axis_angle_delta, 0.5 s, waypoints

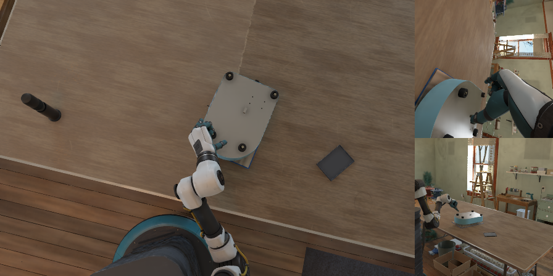R 473 -357 156, 37 -60 -70, 86 50 3, 60, tips 15 -5 125, 15 98 126, 7 43 74, -10 41 66, -21 39 59. Base. Camera 253 -275 1259, 18 -6 -98, -28 -96 0

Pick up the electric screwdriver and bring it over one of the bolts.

position: -0.3 -0.2 0.0; gripper: 6.2; thumb: 0.0 -0.1 0.0; index: 0.0 0.1 0.0; middle: 0.0 0.0 0.0; ring: 0.0 0.0 0.0; little: 0.0 0.0 0.0
base: 0.7 1.2 1.8
